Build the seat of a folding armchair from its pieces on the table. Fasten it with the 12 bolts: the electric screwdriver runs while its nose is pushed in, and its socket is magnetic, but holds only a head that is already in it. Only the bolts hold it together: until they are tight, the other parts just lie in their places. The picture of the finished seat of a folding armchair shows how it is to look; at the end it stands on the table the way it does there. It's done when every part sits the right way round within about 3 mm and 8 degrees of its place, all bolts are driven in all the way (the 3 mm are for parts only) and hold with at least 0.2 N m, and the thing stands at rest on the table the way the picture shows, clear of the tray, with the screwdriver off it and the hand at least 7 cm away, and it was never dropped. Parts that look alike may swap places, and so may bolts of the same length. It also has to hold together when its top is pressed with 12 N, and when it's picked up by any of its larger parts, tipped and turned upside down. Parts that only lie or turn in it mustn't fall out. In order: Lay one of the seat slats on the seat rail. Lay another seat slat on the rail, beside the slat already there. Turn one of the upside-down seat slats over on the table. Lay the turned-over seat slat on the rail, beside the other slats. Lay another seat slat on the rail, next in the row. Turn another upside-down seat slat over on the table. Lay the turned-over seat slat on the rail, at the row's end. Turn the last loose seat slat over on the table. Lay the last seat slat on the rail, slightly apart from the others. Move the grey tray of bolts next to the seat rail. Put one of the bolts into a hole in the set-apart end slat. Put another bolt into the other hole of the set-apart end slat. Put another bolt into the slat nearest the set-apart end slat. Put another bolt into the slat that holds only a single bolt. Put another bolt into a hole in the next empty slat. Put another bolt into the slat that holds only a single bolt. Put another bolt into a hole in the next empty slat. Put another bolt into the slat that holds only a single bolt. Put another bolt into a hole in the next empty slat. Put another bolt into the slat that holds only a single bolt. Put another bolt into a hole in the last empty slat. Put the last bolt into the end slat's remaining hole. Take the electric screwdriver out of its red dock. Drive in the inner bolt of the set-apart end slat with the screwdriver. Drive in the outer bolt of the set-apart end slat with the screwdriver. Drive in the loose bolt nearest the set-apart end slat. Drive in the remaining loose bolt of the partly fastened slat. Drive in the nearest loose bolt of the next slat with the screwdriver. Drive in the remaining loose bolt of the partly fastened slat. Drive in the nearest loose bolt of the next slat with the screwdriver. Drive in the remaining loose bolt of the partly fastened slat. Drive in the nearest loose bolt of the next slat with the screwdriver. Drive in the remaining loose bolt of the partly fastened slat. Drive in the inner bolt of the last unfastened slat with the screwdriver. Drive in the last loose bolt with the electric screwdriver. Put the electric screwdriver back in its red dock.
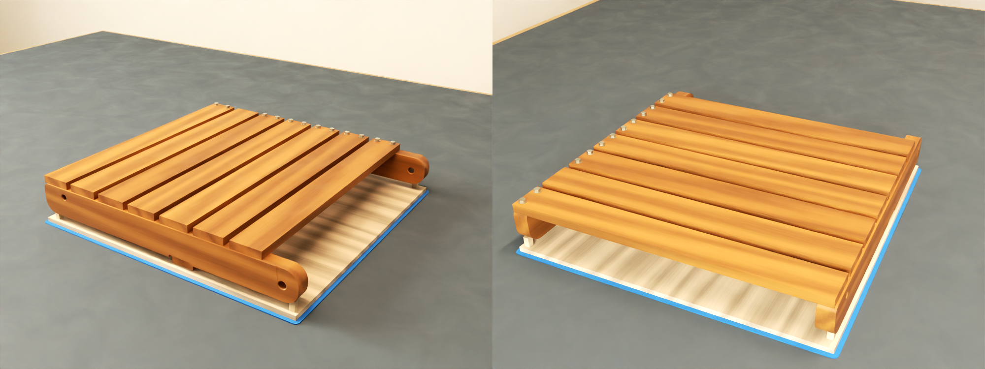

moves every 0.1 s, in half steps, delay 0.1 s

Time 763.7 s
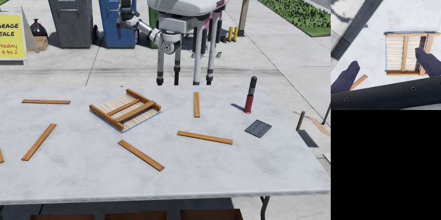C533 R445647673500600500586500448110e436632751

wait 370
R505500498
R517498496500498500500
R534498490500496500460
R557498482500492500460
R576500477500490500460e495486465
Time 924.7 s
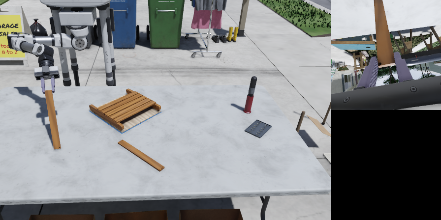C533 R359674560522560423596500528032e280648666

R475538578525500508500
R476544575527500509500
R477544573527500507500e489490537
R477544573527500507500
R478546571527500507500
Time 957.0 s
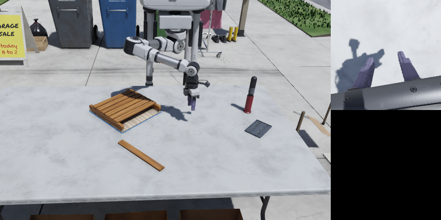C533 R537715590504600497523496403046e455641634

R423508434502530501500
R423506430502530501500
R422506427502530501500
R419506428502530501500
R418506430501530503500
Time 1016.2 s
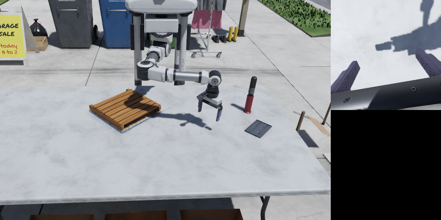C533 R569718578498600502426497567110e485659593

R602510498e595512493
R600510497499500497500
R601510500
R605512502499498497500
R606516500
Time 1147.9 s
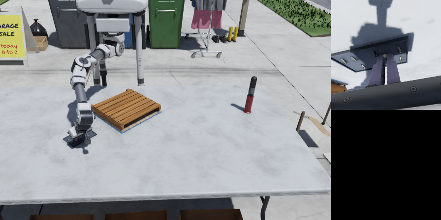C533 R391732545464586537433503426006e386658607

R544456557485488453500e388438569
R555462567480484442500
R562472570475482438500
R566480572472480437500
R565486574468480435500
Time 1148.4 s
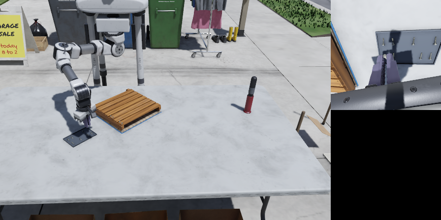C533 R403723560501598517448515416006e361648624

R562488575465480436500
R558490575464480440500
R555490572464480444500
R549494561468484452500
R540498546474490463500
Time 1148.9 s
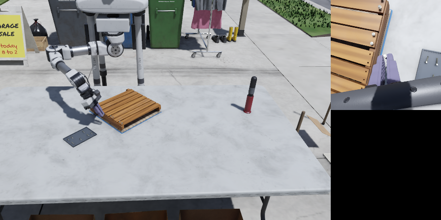C533 R420720581554584490473506404006e336669660

R525502528481494477500
R514504514490496487500
hold
hold
R500500500
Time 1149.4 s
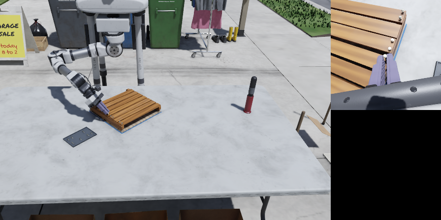C533 R424721585564576485477500403006e334677668

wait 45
R497502501
R497504501
R497506501
R500506500
R500506500
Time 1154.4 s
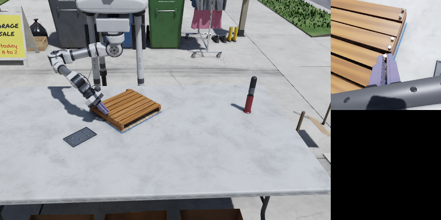C533 R423722585564576485477500403006e334678668

R500506500
R498504499
hold
hold
hold
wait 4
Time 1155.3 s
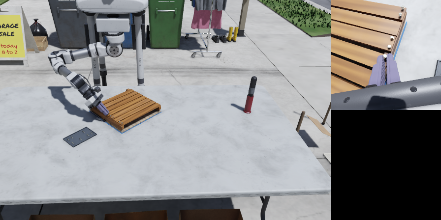C533 R423722585564576485477500403006e334678668

hold
hold
hold
hold
hold
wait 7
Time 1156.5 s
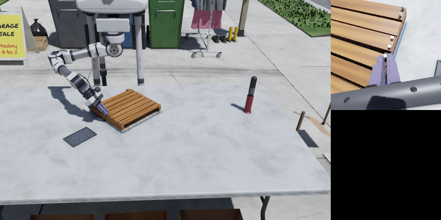C533 R423722585564576485477500403006e334678668

hold
hold
hold
hold
hold
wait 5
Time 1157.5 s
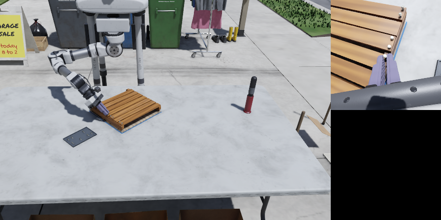C533 R423722585564576485477500403006e334678668

hold
hold
hold
hold
hold
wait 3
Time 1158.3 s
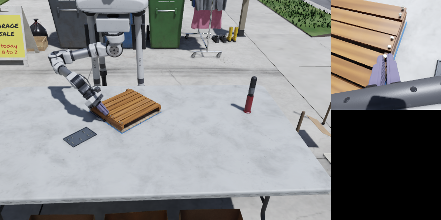C533 R423722585564576485477500403006e334678668

hold
R500502500
R502502501
hold
R503502503
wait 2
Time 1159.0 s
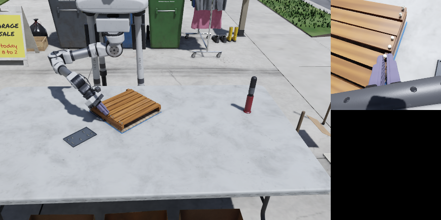C533 R423723585563576484476500403006e334678668

R502502501
hold
hold
hold
hold
R502500501500500500514
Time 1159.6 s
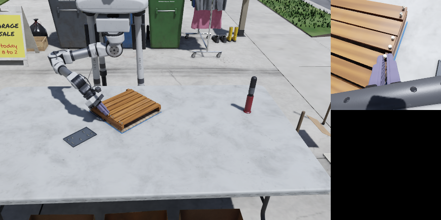C533 R424723585563576484476500403006e334678668

R502500501500500500505
hold
hold
hold
hold
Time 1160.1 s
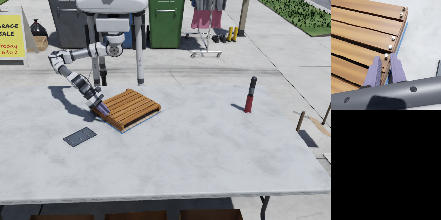C533 R424723585563576484476500403011e334678668

hold
hold
hold
hold
hold
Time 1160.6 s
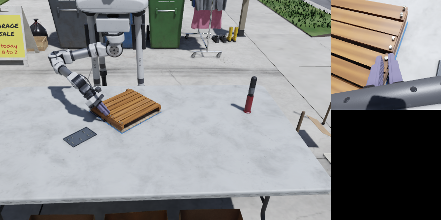C533 R424723585563576485476500403011e334678668

hold
hold
hold
hold
hold
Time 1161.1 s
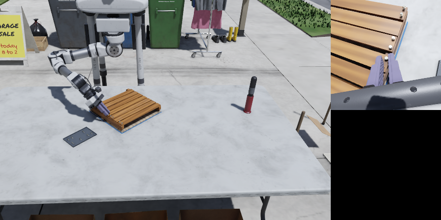C533 R424723585563576484476500403011e334678668

hold
hold
hold
hold
hold
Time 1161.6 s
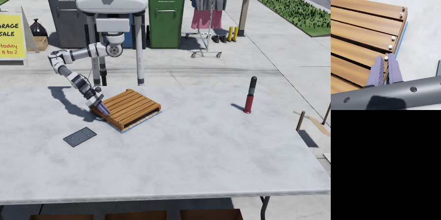C533 R424723585563576484476500403011e334678668

hold
hold
hold
hold
hold
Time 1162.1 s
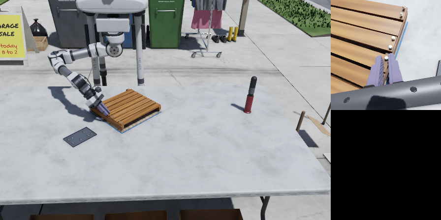C533 R424723585563576484476500403011e334678668

hold
hold
hold
hold
hold
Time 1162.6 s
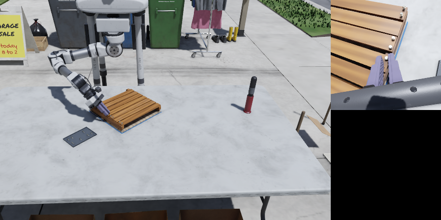C533 R424723585563576484476500403011e334678668

hold
R497496497504504500500
R495492491510512497503
R487488484519528497503
R480484475530544495503
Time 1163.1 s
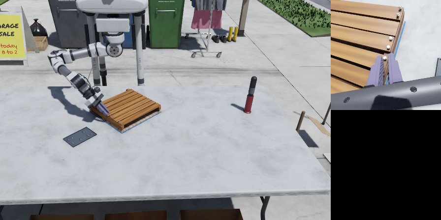C533 R423722584563576484470505405011e334677668

R477484467540556492503
R473488461543564489496
R472492458545566490500
R471492460543568489500
R471494460544568488506
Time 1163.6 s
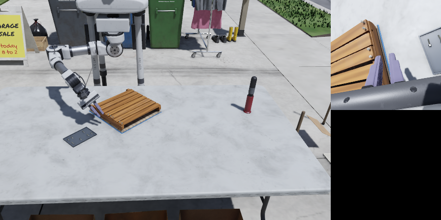C533 R416718574559578480428539443014e334667664

R469496459542568487500
R468500461540568486500
R470504462540570486500
R470506462541570484500
R469506464539570483500
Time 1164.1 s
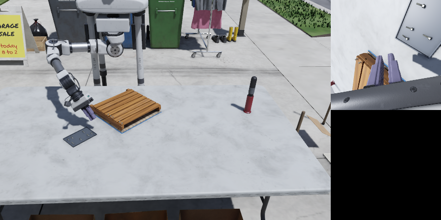C533 R407718563554580473422559522010e337655658

R467504465537570483500
R469502466537570483500
R469504464536570480500
R472508463534570479500
R473512461535570478500
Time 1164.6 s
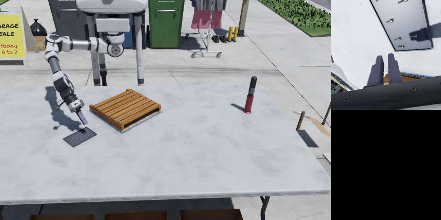C533 R399720553549581468468551579010e340646654

R473512459535570478500
R469514459533570477500
R467516463531572476500
R467520463531572476500
R469528464531570476500
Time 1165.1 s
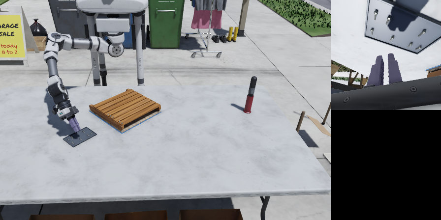C533 R391724543544582462536523591010e345641646

R474534468526560478500
R478538474520550482500
R485532483514536486500
R493524491507520492500
R497514497
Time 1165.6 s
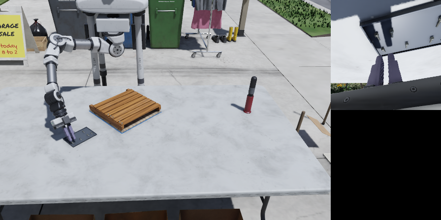C533 R386732537540582459570501571010e348643640

R500504500500502500500
R500500500
hold
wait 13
R500502500500498500500
R501506498500492500500
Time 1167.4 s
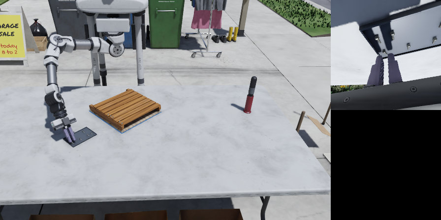C533 R386733537540582459571500570010e349643639

R501508498500488500500
R501508498500490500500e493526501
R502504501
R500502504
R503500503
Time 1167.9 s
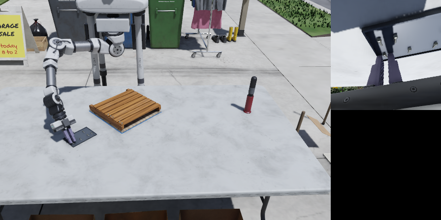C533 R386735537543582462566500575010e348648639

R501504503
R501506503
R501508503
R500506500
hold
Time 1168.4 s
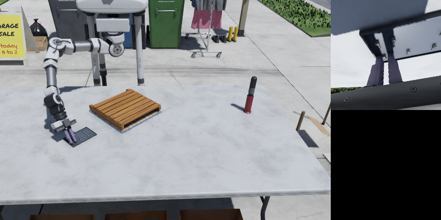C533 R386736537543582462566500575010e347648640

hold
R500504500500500500490
hold
hold
hold
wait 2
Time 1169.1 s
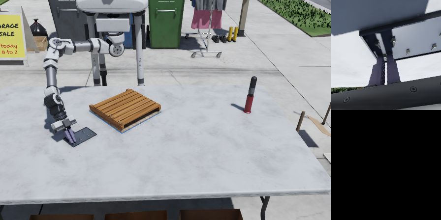C533 R386736537543582462566501575006e347648640

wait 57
R502502501500498500500
R503492503497492503500
R507478509493482506500
R514462519487466512500
R519456527480450518500
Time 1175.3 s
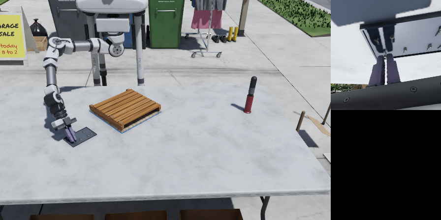C533 R388733539544582463558505581006e347647641

R522460535474436522500
R525470538471428523500
R525478538469426522500
R526480537468426520500
R528482537467426517500
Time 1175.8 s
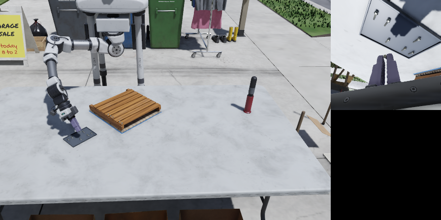C533 R394724548548582470498535594006e343646648

R527486539467426517500
R525488540465428516500
R522492541464428515500
R525494540462426513500
R527498541463426511500
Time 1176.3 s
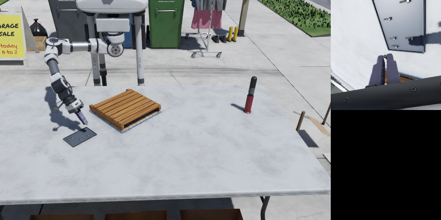C533 R401720560554582479433557548006e338655655

R527498539463426511500
R528496537461426510500
R528496537460428508500
R525498538459428505500
R525498538459428505500
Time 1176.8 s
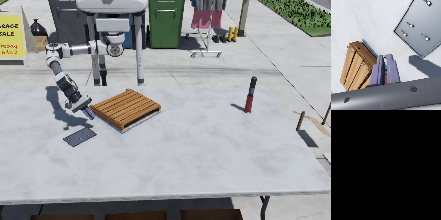C533 R408720570558580487420554474006e336664659

R527498539459428505500
R525498538458428502500
R527500539457428500500
R527500539455430499500
R525502538456432497500
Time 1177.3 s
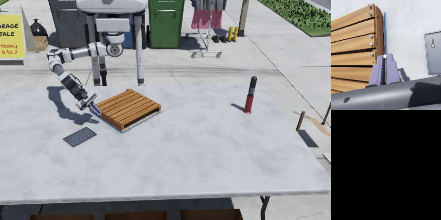C533 R415719580562578495453532418006e335673662

R522504537458436496500
R517508533465444496500
R512508524473460498500
R508504516484474498500
R503502508494488500500
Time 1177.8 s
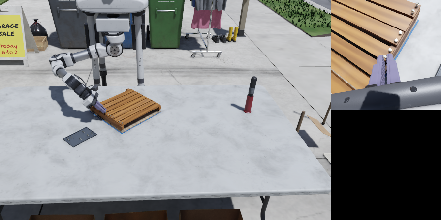C533 R420721589565576501501501400006e336683666

hold
R500500500500500500500
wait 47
R501502498
R501504498
R502506496
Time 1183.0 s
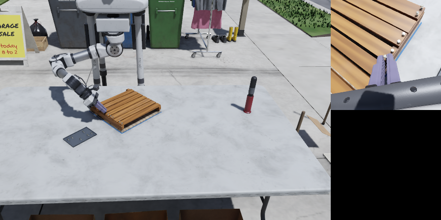C533 R420721589565576502503500400006e336683665

R501506498
R503506499
R502506501
R500504500
R500506500
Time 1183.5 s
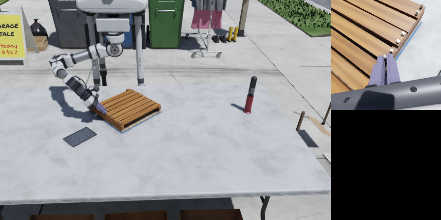C533 R420722588565576502503500400006e336684665

hold
hold
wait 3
R500500500500500500514
R500500500500500500505
hold
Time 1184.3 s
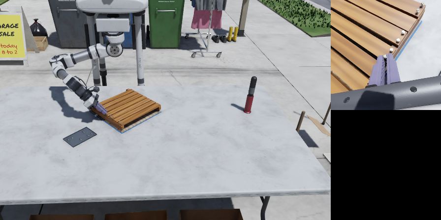C533 R420723588565576502503500400009e336684665

hold
hold
hold
hold
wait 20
R499498497502504501500
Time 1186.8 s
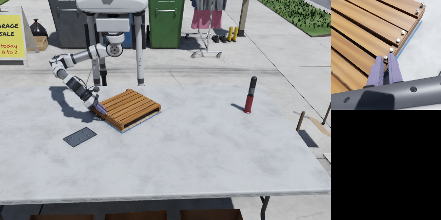C533 R420723588565576502503500400011e336684665

R496496494508512501500
R490496487516524502505
R483496482527540502500
R479494478533552503500
R475494472540562503500
